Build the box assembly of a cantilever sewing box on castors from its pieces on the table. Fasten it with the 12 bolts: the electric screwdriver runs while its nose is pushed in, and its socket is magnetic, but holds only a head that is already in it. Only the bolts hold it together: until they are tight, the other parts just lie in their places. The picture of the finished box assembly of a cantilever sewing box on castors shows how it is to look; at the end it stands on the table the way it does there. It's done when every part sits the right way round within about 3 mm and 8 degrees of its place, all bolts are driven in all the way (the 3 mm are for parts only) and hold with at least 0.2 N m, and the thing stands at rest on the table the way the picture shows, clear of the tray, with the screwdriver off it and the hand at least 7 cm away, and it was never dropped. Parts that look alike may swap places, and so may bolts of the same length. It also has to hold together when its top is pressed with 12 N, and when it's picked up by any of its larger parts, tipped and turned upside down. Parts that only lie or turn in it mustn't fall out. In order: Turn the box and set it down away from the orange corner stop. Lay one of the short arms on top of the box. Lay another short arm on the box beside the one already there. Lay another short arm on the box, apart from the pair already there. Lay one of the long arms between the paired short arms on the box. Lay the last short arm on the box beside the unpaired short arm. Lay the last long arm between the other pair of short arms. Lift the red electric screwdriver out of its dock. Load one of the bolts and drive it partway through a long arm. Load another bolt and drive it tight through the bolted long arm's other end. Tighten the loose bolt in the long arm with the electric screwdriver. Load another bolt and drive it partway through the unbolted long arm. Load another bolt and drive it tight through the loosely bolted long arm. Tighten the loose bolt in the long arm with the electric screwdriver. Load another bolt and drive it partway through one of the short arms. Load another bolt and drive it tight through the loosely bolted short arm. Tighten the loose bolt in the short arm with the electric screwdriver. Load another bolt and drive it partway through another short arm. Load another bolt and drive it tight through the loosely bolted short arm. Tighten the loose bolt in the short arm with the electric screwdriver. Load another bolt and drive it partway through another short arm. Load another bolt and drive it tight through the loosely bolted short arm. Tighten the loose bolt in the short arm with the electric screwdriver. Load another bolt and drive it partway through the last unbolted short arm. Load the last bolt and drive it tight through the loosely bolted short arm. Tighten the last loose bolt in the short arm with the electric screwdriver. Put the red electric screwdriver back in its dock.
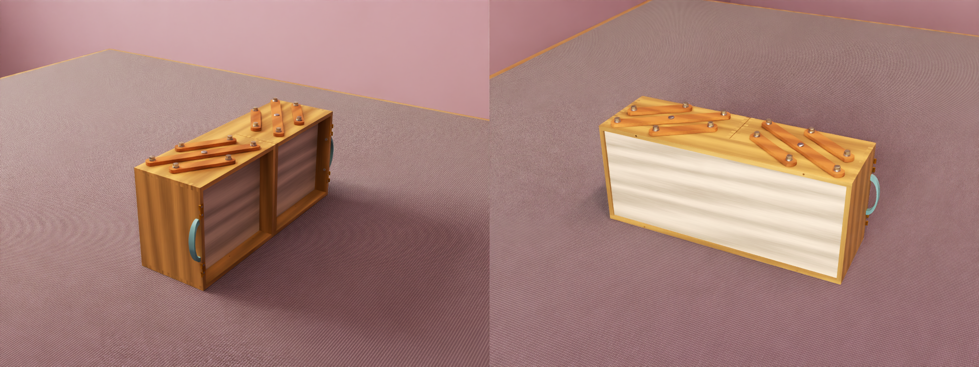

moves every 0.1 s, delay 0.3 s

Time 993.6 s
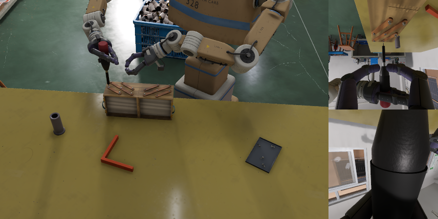C544 R449677491537500407593500537000t500524642i500531657e430663613 L462699511414550491510500401011t500514630i500486630e576676499

R502501500t511533466i489438477
Rt511533466i489438477
R502500501t511533466i489438477
Rt511533466i489438477
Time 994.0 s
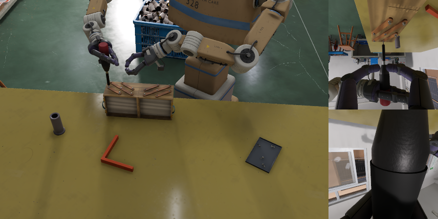C544 R449678491537500407593500537000t500524642i500531657e431664613 L462699511414550491510500401011t500514630i500486630e576676499

Rt511533466i489438477
Rt511533466i489438477
Rt511533466i489438477
Rt511533466i489438477
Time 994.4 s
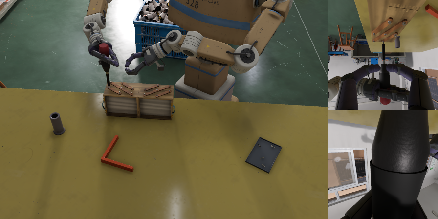C544 R449679491537500407593500537000t500524642i500531657e431664613 L462699511414550491510500401011t500514630i500486630e576676499

Rt511533466i489438477
Rt511533466i489438477
Rt511533466i489438477
Rt511533466i489438477
Rt511533466i489438477
Rt511533466i489438477
Rt511533466i489438477
Rt511533466i489438477
Rt511533466i489438477
Rt511533466i489438477
Rt511533466i489438477
Rt511533466i489438477
Rt511533466i489438477
Rt511533466i489438477
Rt511533466i489438477
Rt511533466i489438477
Rt511533466i489438477
Rt511533466i489438477
Rt511533466i489438477
Rt511533466i489438477
R503498501t511533466i489438477
R503498502t511533466i489438477
Rt511533466i489438477
Rt511533466i489438477
R501499501t511533466i489438477
R502500501t511533466i489438477
R502500500t511533466i489438477
R502499500t511533466i489438477
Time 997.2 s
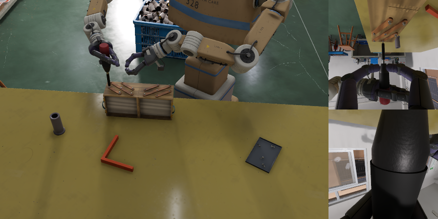C544 R450679492537500407593500537000t500524642i500531657e431664613 L462699511414550491510500401011t500514630i500486630e576676499

Rt511533466i489438477
Rt511533466i489438477
R502498501t511533466i489438477
Rt511533466i489438477
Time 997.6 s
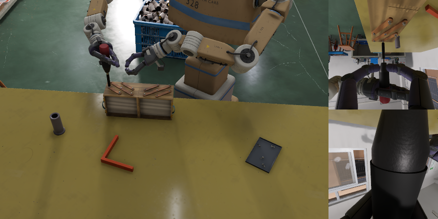C544 R450680492537500407593500537000t500524642i500531657e431665613 L462699511414550491510500401011t500514630i500486630e576676499

Rt511533466i489438477
Rt511533466i489438477
Rt511533466i489438477
Rt511533466i489438477
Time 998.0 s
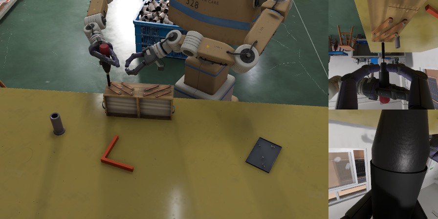C544 R450680492537500407593500537000t500524642i500531657e431665613 L462699511414550491510500401011t500514630i500486630e576676499

Rt511533466i489438477
Rt511533466i489438477
Rt511533466i489438477
Rt511533466i489438477
Rt511533466i489438477
Rt511533466i489438477
Rt511533466i489438477
Rt511533466i489438477
Rt511533466i489438477
Rt511533466i489438477
Rt511533466i489438477
Rt511533466i489438477
Rt511533466i489438477
Rt511533466i489438477
Rt511533466i489438477
Rt511533466i489438477
Rt511533466i489438477
Rt511533466i489438477
Rt511533466i489438477
Rt511533466i489438477
Rt511533466i489438477
Rt511533466i489438477
Rt511533466i489438477
Rt511533466i489438477
Rt511533466i489438477
Rt511533466i489438477
Rt511533466i489438477
Rt511533466i489438477
Rt511533466i489438477
Rt511533466i489438477
Rt511533466i489438477
Rt511533466i489438477
Rt511533466i489438477
Rt511533466i489438477
Rt511533466i489438477
Rt511533466i489438477
Rt511533466i489438477
Rt511533466i489438477
Rt511533466i489438477
Rt511533466i489438477
Rt511533466i489438477
Rt511533466i489438477
Rt511533466i489438477
Rt511533466i489438477
Rt511533466i489438477
Rt511533466i489438477
Rt511533466i489438477
Rt511533466i489438477
Rt511533466i489438477
Rt511533466i489438477
Rt511533466i489438477
Rt511533466i489438477
Rt511533466i489438477
Rt511533466i489438477
Rt511533466i489438477
Rt511533466i489438477
Rt511533466i489438477
Rt511533466i489438477
Rt511533466i489438477
R502500500500500500500t511533466i489438477
R502502500499500500500t511533466i489438477
R501504501499500500500t511533466i489438477
R501505501t511533466i489438477
R501505500t511533466i489438477
Rt511533466i489438477
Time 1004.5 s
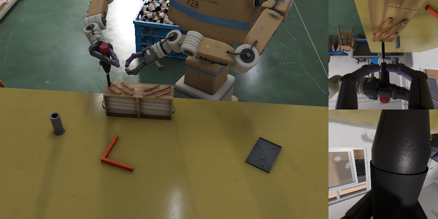C544 R450680492537499407593500537000t500524642i500531657e431665613 L462699511414550491510500401011t500514630i500486630e576676499

R502504501t512533466i489438477
Rt512533466i489438477
Rt512533466i489438477
Rt512533466i489438477
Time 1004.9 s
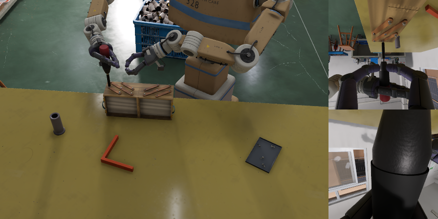C544 R449681491537499407593500537000t500524642i500531657e431666612 L462699511414550491510500401011t500514630i500486630e576676499

R502503500t512533466i489438477
R502503500498500499500t512533466i489438477
R501503501498500498500t512533466i489438477
R501503502499500496500t512533466i489438477
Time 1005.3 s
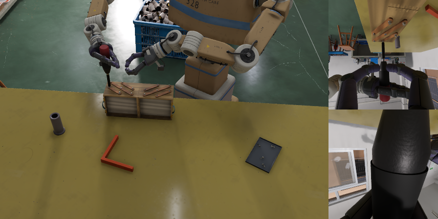C544 R450681492537499407593500537000t500524642i500531657e431666613 L462699511414550491510500401011t500514630i500486630e576676500

R500503502498500494500t512533466i489438477
R500504501498500492500t512533466i489438477
R500504501498500491500t512533466i489438477
R500505501498500492500t512533466i489438477
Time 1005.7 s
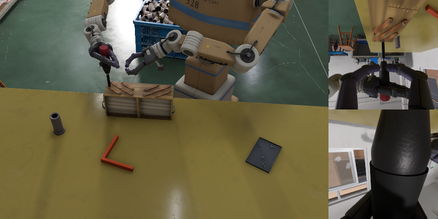C544 R449681491537498407593498537000t500524642i500531657e431666612 L462699511414550491510500401011t500514630i500486630e576676500

R501505501498500494500t512533466i489438477
R502505501499500495500t512533466i489438477
Rt512533466i489438477
Rt512533466i489438477
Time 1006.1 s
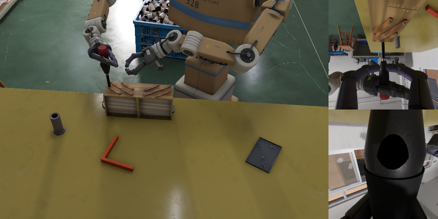C544 R448680492537494407592490537000t500524642i500531657e432669612 L462699511414550491510500401011t500514630i500486630e576676499

R504505501t512533466i489438477
Rt512533466i489438477
Rt512533466i489438477
R504505501t512533466i489438477
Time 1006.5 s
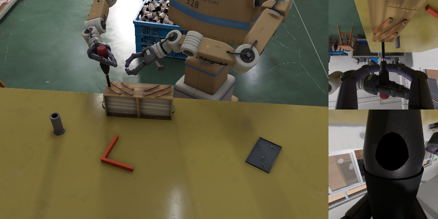C544 R448681492537493407592488538000t500524642i500531657e433669612 L462699511414550491510500401011t500514630i500486630e576676499

R504506501t512533466i489438477
Rt512533466i489438477
Rt512533466i489438477
Rt512533466i489438477
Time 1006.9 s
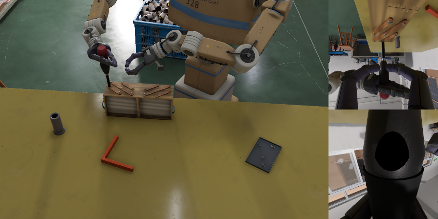C544 R448681492537493407592488538000t500524642i500531657e433669612 L462699511414550491510500401011t500514630i500486630e576676499

Rt512533466i489438477
Rt512533466i489438477
R504506500t512533466i489438477
Rt512533466i489438477
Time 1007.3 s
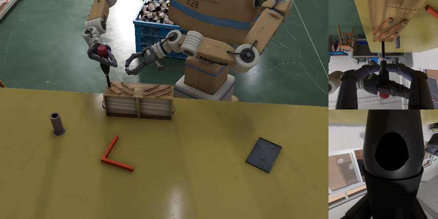C544 R448681492537493407592488538000t500524642i500531657e433669612 L462699511414550491510500401011t500514630i500486630e576676499

Rt512533466i489438477
Rt512533466i489438477
Rt512533466i489438477
Rt512533466i489438477
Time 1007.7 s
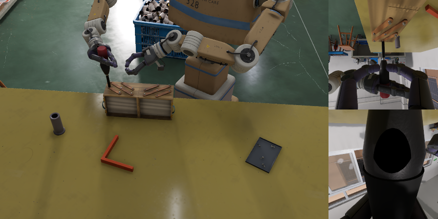C544 R448681491537493407592488538000t500524642i500531657e433669612 L462699511414550491510500401011t500514630i500486630e576676499

Rt512533466i489438477
Rt512533466i489438477
Rt512533466i489438477
R503504501t512533466i489438477
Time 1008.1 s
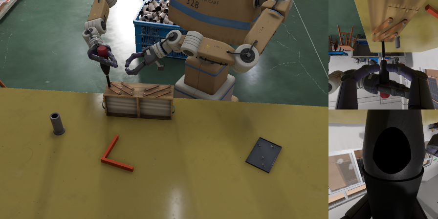C544 R448681491538493408592488538000t500524642i500531657e433669612 L462699511414550491510500401011t500514630i500486630e576676499

R504503501499500500500t512533466i489438477
R505501502500500503500t512533466i489438477
R506498502500501506500t512533466i489438477
R506497501501501507500t512533466i489438477
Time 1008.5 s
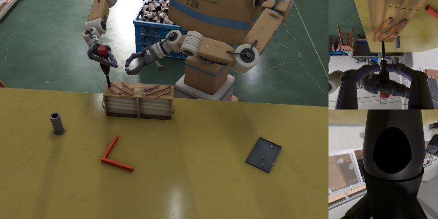C544 R448681491537493407592488538000t500524642i500531657e433669612 L462699511414550491510500401011t500514630i500486630e576676499

R506499501501500507500t512533466i489438477
R504499501500500506500t512533466i489438477
Rt512533466i489438477
Rt512533466i489438477
